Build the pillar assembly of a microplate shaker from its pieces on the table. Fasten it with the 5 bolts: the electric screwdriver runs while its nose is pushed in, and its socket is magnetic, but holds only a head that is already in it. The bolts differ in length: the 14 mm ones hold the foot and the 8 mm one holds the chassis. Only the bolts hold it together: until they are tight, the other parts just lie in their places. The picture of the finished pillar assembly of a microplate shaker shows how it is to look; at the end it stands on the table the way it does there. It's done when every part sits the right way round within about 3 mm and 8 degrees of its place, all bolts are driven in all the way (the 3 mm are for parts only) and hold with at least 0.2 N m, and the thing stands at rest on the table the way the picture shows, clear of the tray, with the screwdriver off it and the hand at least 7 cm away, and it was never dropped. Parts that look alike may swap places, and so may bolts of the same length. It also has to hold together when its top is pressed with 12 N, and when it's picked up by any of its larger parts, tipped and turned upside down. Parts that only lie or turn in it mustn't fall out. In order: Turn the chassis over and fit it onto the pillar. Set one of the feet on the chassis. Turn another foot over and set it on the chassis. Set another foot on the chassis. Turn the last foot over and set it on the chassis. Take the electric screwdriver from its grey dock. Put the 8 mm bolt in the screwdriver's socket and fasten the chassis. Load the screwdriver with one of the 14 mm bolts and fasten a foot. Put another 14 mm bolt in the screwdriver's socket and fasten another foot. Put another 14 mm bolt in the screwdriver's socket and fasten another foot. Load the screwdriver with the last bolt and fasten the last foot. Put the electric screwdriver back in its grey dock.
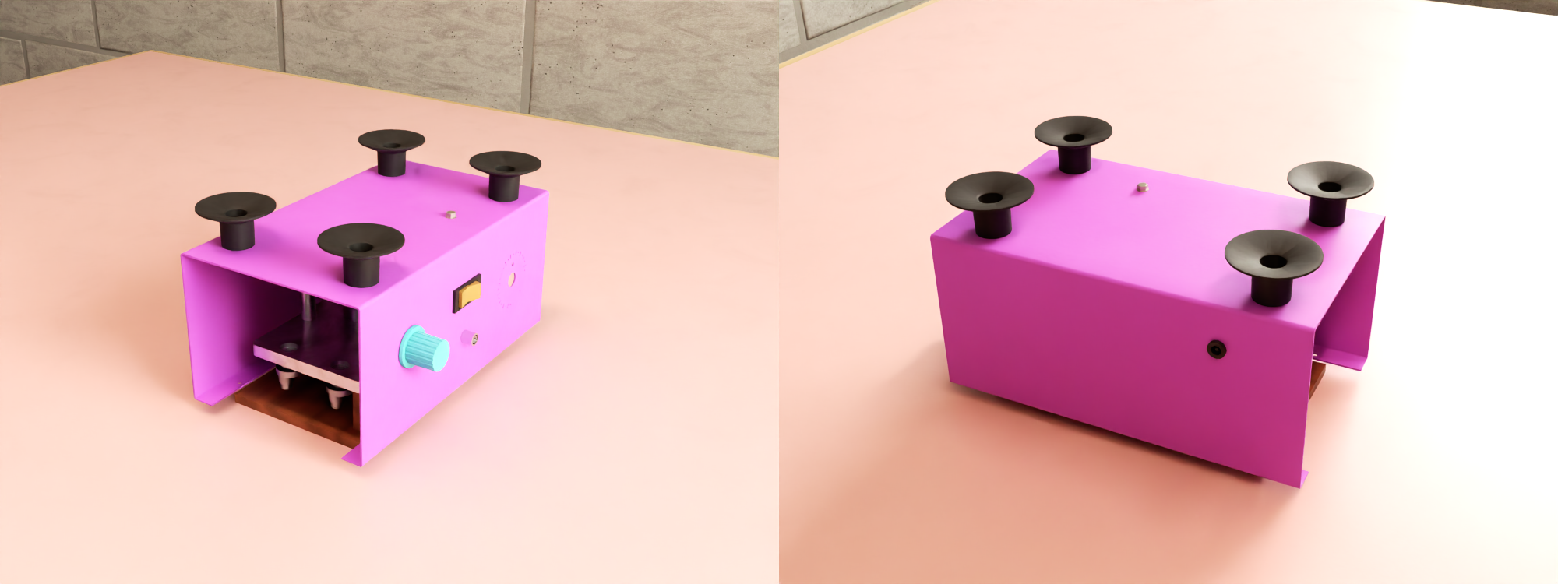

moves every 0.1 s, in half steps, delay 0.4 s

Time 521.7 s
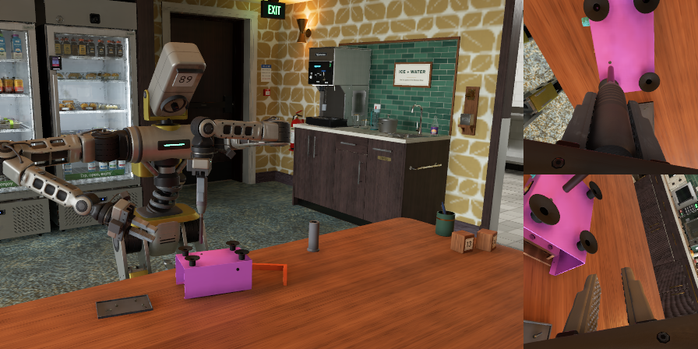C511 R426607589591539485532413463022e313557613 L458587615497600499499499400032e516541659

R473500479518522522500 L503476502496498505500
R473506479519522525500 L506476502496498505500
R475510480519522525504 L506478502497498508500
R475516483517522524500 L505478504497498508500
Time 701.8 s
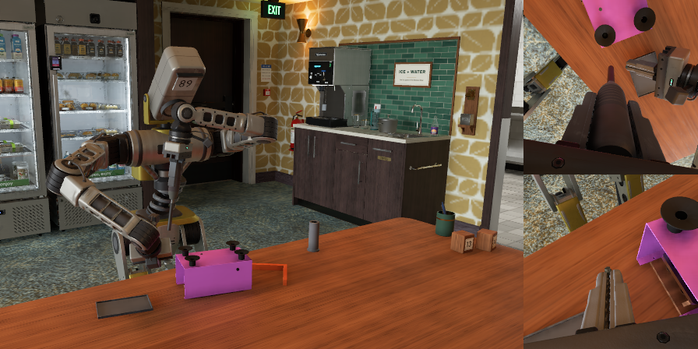C511 R426632599499564577599487511002e368564583 L437576613487599493478490403032e505537653

R511482521527522508500
R511482521527520511500e492510501
R510482520527520511500
R512482517524518508500
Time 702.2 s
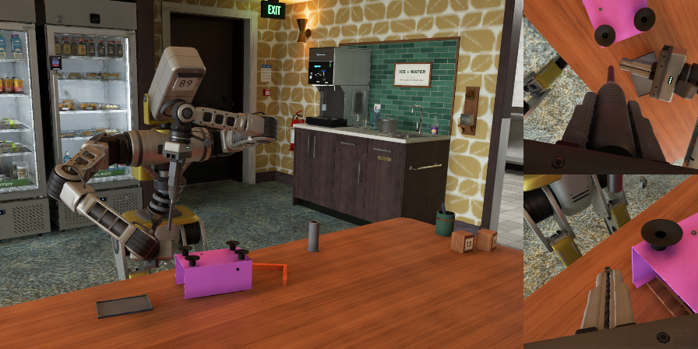C511 R429629603507550587600493496002e368568584 L437576613487599493478490403032e505537653

R509486515521516506500
R505492509515510504500
R503494505509506502500
R502496504504504501500
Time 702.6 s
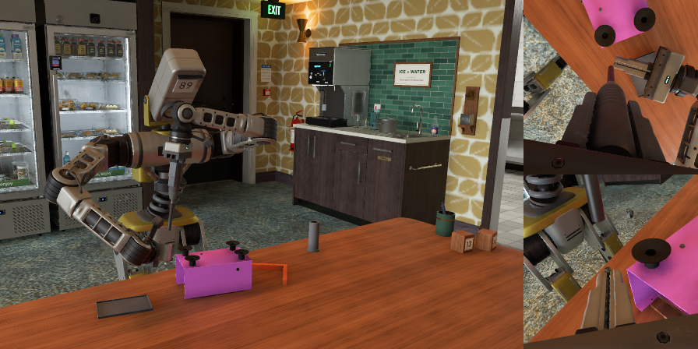C511 R431625608519530593598504479002e365571584 L437576613487599493478490403032e505538653

hold
hold
hold
hold
